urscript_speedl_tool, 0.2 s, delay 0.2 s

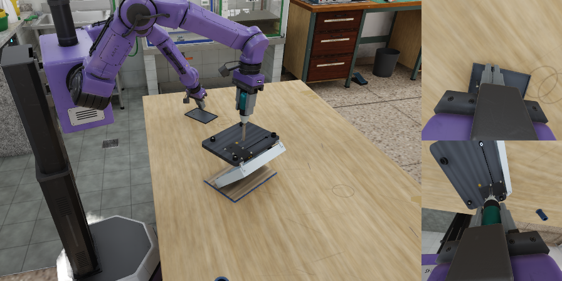R 102 500 954, -8 100 -5, 58 0 -82, 35. L -57 794 1549, 25 91 32, 78 0 -62, 5. Base. Camera 827, -1 55 84, 100 1 0

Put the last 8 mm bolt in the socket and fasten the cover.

speedl(in_tool([0.000, 0.000, 0.000, 0.00, 0.00, 0.00]), a=5) # right
rq_move(253) # right
speedl(in_tool([0.000, 0.000, 0.000, 0.00, 0.00, 0.00]), a=5) # left
rq_move(234) # left
set_base([0.000, 0.000, 0.00])
